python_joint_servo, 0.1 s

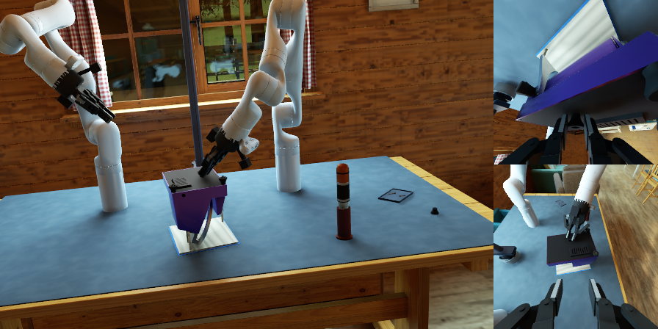R joints -47 14 -37 90 -33 87 104, 431 -240 406, 0 67 -74, 100 0 0, 38. L joints 5 34 -15 95 -36 66 119, 413 25 214, -34 -57 -75, 87 -49 -1, 23. Camera 1786 22 599, -96 8 -27, 11 99 -8
right.servo_j([-0.813, 0.249, -0.650, 1.569, -0.572, 1.521, 1.813])
right.gripper.move(0.038)
left.servo_j([0.095, 0.590, -0.270, 1.667, -0.624, 1.145, 2.084])
left.gripper.move(0.023)

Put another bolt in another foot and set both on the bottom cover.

right.servo_j([-0.806, 0.253, -0.653, 1.571, -0.569, 1.516, 1.814])
left.gripper.move(0.037)
